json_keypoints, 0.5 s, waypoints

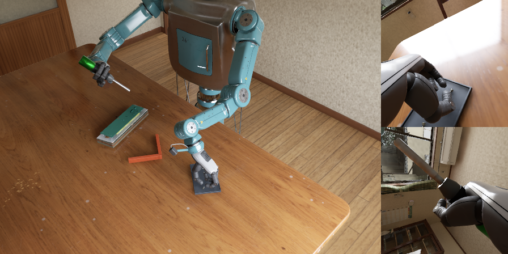R 681 -37 307, 87 46 -21, -16 65 75, 0, tips 35 64 103, 20 38 67, 6 37 67. L 616 409 11, 24 4 -97, 18 -98 0, 2, tips 18 -34 106, 18 -60 108, 6 -43 74. Base. Camera 1345 928 1044, -60 -48 -64, -62 79 -1
{"right": {"points": [576.8, -91.2, 332.1, 682.3, -43.0, 299.7, 679.1, -30.1, 314.6], "thumb": [35.1, 63.9, 102.7], "index": [20.2, 37.8, 67.5], "middle": [5.6, 37.3, 66.8]}, "left": {"points": [587.3, 403.6, 127.8, 618.0, 397.9, 11.4, 614.1, 419.6, 11.4], "thumb": [17.8, -34.5, 106.1], "index": [18.4, -59.5, 107.9], "middle": [6.3, -43.4, 74.3]}, "base": [0.0, 0.0, 0.000]}

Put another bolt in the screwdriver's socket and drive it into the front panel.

{"right": {"points": [576.7, -91.3, 333.3, 682.0, -43.2, 300.3, 678.9, -30.2, 315.2], "thumb": [34.5, 65.2, 101.9], "index": [21.1, 47.2, 56.8], "middle": [5.8, 45.5, 58.9]}, "left": {"points": [588.9, 403.2, 117.0, 619.8, 397.5, 0.6, 615.8, 419.4, 0.7], "index": [17.8, -59.7, 108.2], "middle": [6.3, -43.2, 73.8]}}
